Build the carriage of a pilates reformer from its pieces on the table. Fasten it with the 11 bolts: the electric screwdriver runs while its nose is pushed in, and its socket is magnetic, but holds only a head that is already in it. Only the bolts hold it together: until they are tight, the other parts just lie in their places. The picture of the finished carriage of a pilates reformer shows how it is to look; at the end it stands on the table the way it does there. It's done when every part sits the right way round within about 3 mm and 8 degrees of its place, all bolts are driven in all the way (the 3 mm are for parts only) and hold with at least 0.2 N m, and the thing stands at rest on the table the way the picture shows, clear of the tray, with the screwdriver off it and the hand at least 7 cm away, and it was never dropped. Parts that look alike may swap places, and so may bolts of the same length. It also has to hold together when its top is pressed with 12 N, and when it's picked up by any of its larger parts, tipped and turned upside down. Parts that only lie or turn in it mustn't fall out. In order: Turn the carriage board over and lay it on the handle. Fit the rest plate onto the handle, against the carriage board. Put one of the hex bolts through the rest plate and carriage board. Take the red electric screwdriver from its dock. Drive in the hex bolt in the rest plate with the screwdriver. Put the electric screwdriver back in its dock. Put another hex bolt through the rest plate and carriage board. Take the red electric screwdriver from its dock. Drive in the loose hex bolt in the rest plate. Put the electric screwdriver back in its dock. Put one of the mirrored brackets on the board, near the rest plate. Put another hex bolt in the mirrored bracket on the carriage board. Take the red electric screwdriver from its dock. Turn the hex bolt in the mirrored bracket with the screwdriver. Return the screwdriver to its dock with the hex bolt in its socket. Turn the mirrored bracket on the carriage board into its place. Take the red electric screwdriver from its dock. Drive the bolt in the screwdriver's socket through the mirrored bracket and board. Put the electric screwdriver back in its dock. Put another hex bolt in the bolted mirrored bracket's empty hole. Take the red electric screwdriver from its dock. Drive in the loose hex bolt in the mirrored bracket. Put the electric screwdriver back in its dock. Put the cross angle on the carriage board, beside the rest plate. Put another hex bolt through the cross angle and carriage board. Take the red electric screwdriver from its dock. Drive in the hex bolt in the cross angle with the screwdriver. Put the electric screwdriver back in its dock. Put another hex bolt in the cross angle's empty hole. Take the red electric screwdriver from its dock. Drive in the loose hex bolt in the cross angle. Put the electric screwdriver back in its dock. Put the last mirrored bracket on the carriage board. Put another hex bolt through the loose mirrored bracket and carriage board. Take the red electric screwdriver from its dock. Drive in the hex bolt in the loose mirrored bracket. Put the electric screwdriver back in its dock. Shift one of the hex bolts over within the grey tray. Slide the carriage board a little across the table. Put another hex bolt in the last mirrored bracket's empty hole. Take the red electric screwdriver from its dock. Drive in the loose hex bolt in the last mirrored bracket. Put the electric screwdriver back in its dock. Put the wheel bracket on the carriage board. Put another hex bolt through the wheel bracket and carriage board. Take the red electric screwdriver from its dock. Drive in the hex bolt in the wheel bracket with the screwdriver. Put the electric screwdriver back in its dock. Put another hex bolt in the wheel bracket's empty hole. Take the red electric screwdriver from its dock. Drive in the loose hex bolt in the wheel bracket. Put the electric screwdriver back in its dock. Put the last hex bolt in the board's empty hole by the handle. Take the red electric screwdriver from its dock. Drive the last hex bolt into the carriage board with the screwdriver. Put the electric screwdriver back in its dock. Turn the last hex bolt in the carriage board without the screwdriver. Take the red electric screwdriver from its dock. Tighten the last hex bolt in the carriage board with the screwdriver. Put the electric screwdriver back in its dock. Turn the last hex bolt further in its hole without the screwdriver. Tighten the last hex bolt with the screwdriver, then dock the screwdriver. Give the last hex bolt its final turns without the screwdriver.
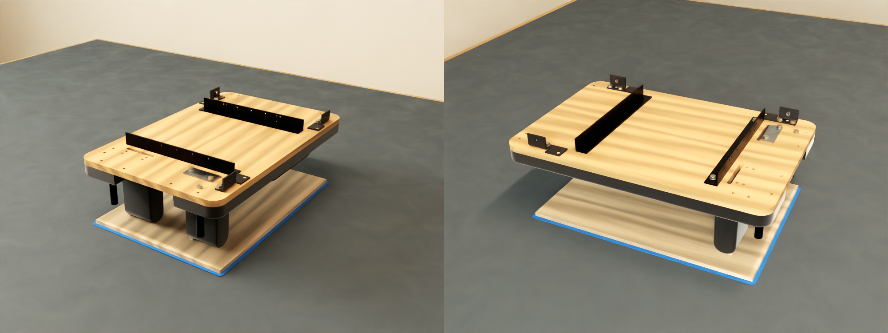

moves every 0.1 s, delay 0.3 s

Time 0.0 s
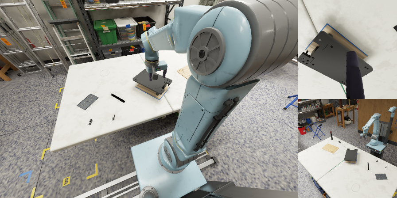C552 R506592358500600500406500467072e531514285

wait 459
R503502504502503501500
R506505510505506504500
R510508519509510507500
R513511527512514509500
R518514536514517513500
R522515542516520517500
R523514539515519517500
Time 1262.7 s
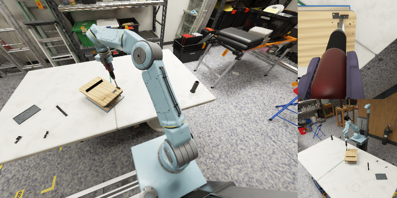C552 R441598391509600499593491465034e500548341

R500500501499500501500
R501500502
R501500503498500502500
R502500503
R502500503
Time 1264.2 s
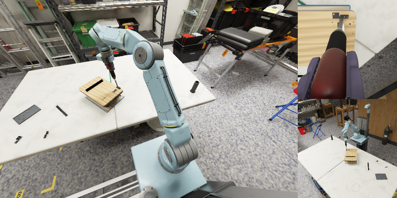C552 R442598393506600496593493465034e502548343

hold
hold
hold
hold
hold
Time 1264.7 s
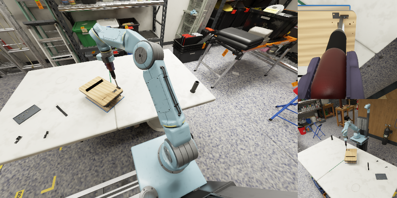C552 R443598393506600496593493465034e502548342

hold
hold
hold
hold
hold
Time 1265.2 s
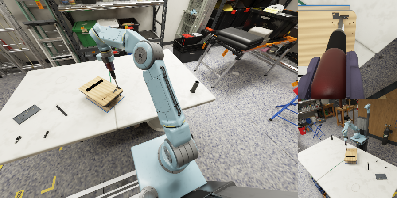C552 R443598393506600496593493465034e502548343

hold
hold
hold
hold
hold
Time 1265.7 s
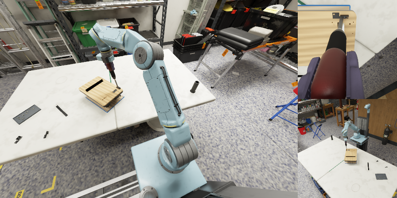C552 R442598393506600496593493465034e502548343

hold
hold
R500500501
R501500501499500502500
R502500501498500503500
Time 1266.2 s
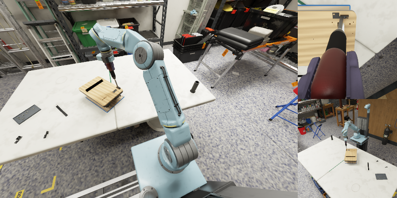C552 R442598393506600496593493465034e502548343

R502500501
R501500500498500503500
R501500500
hold
R500500500
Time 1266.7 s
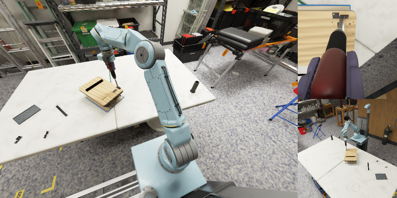C552 R443598393505600495593494465034e503548343

hold
hold
hold
hold
hold
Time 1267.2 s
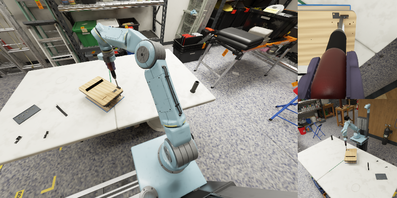C552 R444598393504600495594495465034e504548343

hold
hold
hold
hold
hold
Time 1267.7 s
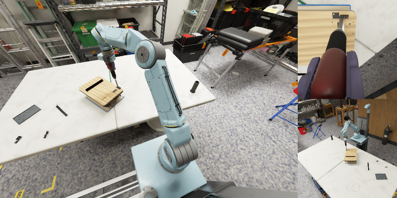C552 R444598393504600495594495465034e504548343

hold
hold
hold
hold
hold
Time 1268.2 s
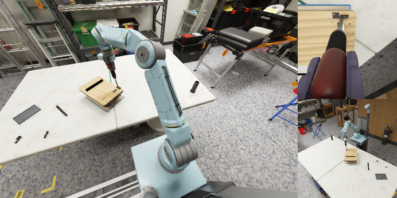C552 R444598393504600495594495465034e504548343

hold
hold
hold
hold
hold
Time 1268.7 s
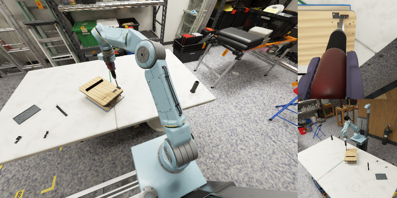C552 R444598393504600495594495465034e504548343

R500500500499501502500
hold
hold
R500500500499500503500
R502500500
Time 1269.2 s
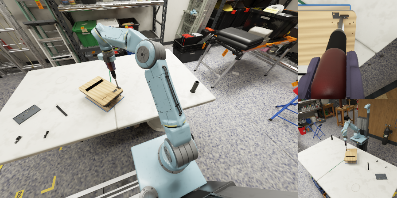C552 R444598393504600495593495464034e504548343

R502500500499500504500
R502500500
R503500500499500504500
R503500499
R502500499
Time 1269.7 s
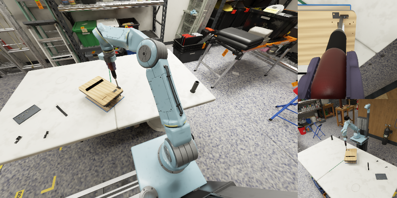C552 R445598393502600495593496465034e505547343

hold
R500500499498500503500
hold
hold
hold
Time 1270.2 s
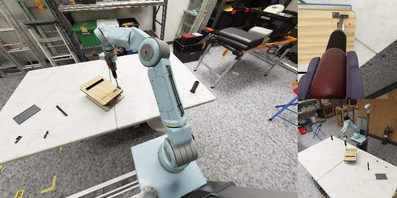C552 R446599393500600496594498465034e507546342

hold
hold
hold
hold
hold
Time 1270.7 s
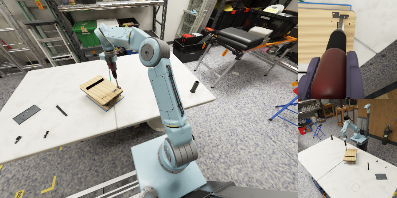C552 R446598393500600496594498465034e508546342

hold
hold
hold
hold
hold
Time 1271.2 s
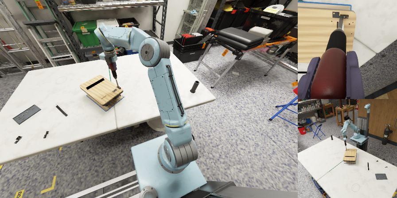C552 R446598393500600496594498465034e508546342

hold
hold
hold
hold
hold
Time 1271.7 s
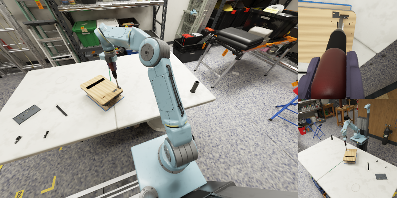C552 R446598393500600496594498465034e508546342

hold
hold
hold
hold
hold
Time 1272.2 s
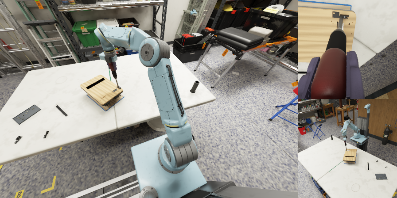C552 R446598393500600496594498465034e508546342

hold
hold
hold
hold
hold
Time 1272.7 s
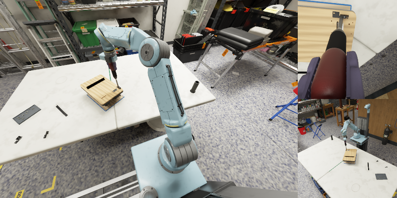C552 R446598393500600496594498465034e507546342

hold
hold
hold
hold
hold
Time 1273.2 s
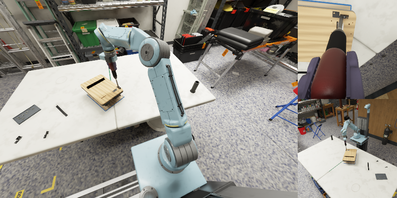C552 R446598393500600496593498465034e507546342

hold
hold
hold
hold
hold
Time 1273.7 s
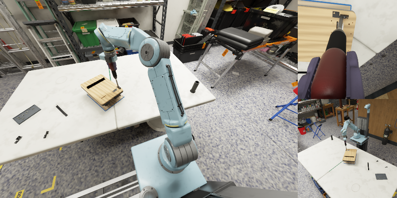C552 R446598393500600496594498465034e508546342

hold
hold
hold
hold
hold
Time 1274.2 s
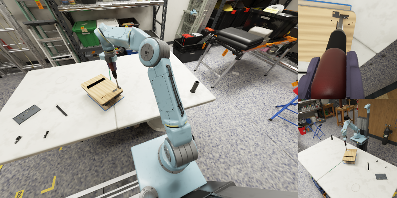C552 R446598393500600496594498465034e507546342

hold
hold
hold
hold
hold
